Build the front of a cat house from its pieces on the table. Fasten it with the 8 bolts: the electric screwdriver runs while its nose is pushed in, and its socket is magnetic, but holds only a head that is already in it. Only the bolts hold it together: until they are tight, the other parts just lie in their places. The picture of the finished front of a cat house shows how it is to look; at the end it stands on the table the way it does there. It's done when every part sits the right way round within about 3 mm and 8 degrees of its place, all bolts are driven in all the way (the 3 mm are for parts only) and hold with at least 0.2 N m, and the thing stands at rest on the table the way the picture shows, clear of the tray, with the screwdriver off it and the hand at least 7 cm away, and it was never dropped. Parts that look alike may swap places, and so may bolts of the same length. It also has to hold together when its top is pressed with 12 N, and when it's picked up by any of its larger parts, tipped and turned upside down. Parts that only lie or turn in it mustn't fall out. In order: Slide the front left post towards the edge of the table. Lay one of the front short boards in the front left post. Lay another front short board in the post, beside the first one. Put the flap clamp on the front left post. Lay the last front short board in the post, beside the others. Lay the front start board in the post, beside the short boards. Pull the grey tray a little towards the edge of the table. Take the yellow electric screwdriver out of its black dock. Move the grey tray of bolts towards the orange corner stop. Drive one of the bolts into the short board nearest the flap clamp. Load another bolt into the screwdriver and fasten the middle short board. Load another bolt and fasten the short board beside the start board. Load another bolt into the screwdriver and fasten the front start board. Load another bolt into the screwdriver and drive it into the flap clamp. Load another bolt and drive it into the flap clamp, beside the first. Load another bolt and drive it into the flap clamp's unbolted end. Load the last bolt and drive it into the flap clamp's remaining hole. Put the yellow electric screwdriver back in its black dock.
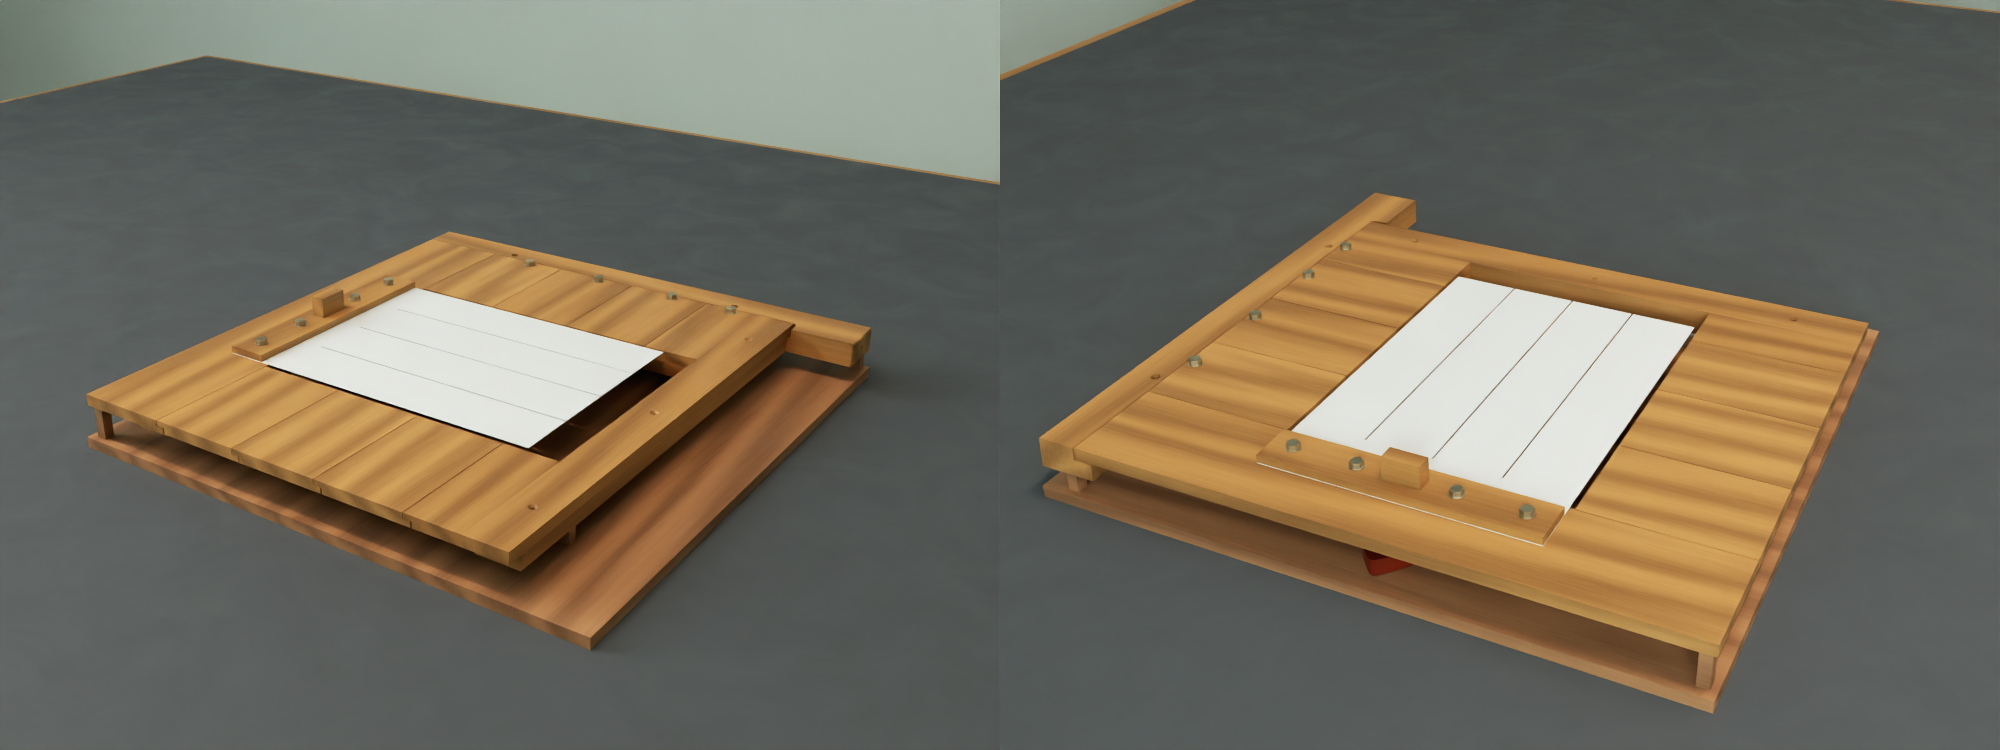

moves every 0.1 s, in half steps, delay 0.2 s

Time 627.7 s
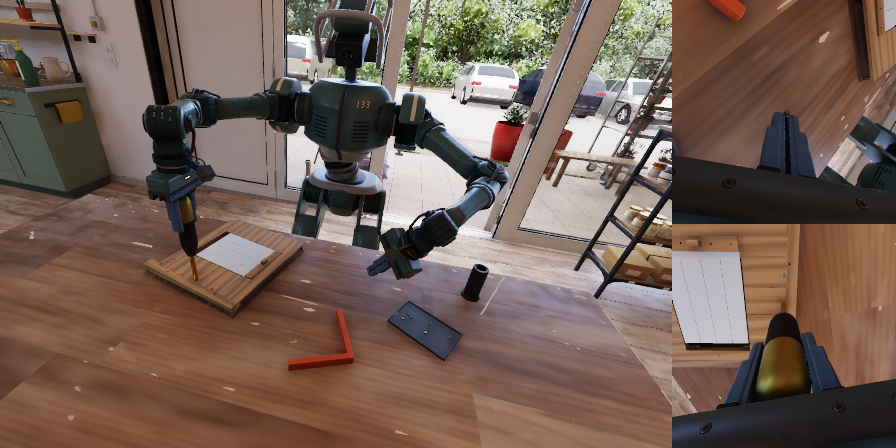C531 R423593393500600500477500403036e410547468 L532623398451582529463451579001e607573441

L448486549470546568500
R500510500 L447486546468540569500
L449486547465536570500
L452486546462530571500
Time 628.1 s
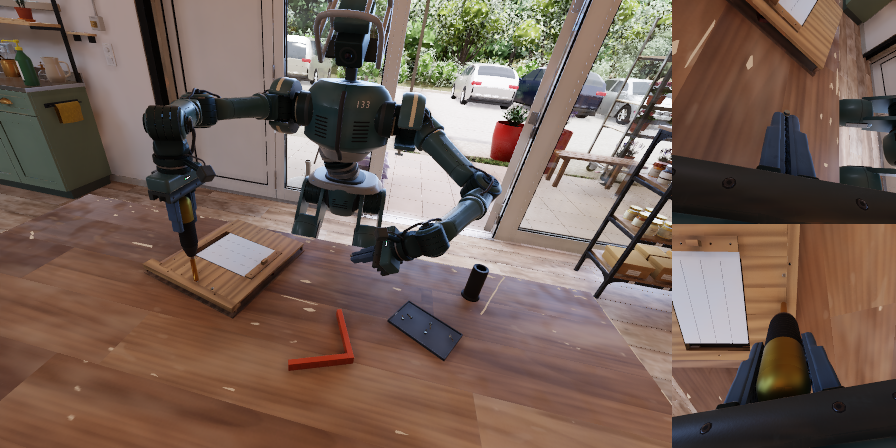C531 R423593393500600500477500403036e410548468 L519621408429558540524466591001e607583445

R500510500 L454486542463524569500
L462488535468516558500
L472492527475510544500
L484494515486506525500
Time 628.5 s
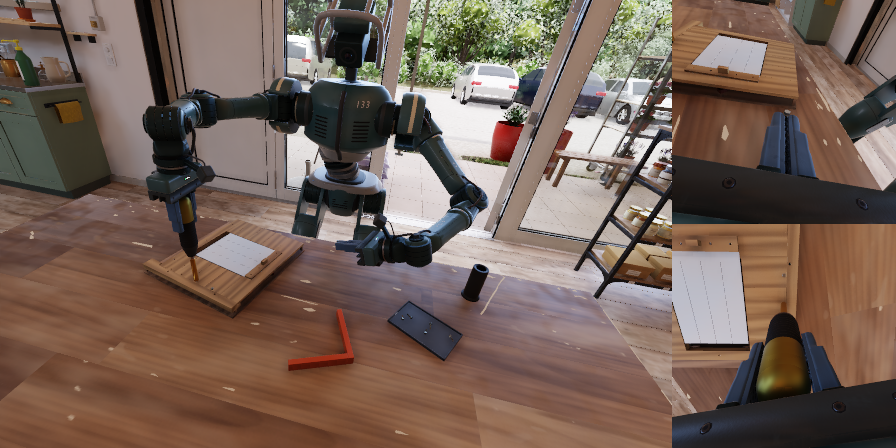C531 R423593393500600500477500403036e410548468 L508617418416530546550509586001e604594450

hold
R500510500
hold
hold
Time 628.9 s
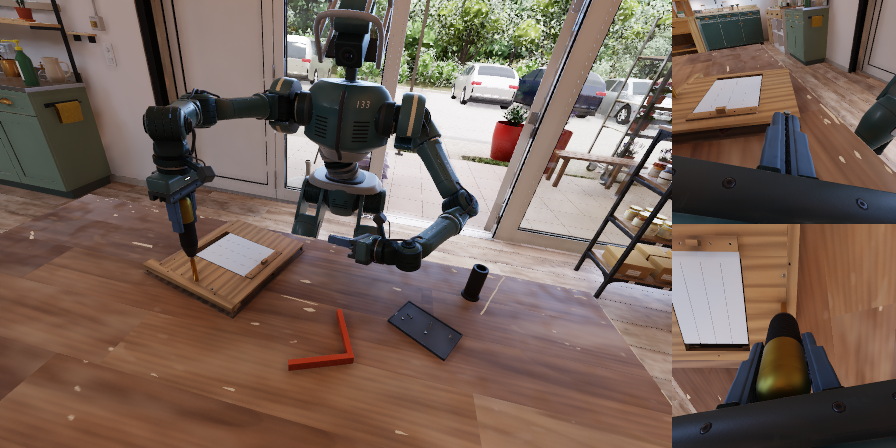C531 R423593393500600500477500403036e410548468 L504615422414517548551530581001e601599453

R498510499
hold
R500510500
hold
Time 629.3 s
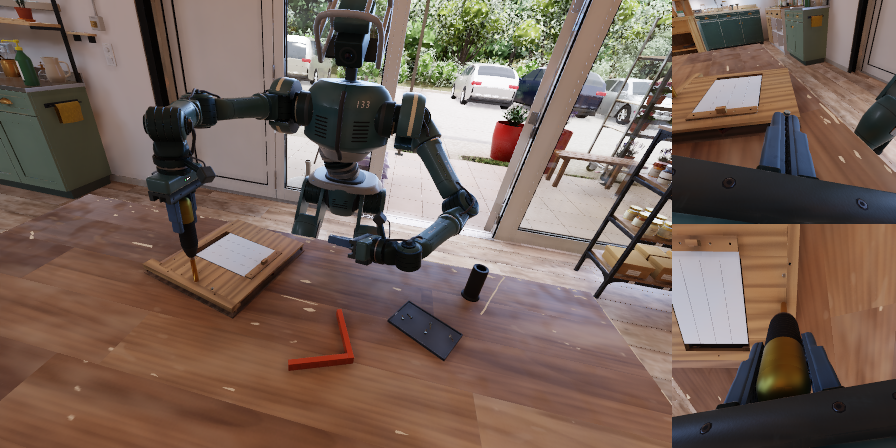C531 R423594393500600500477500403036e410548468 L504615422414518548551530581001e601599453

hold
hold
R500510500
hold
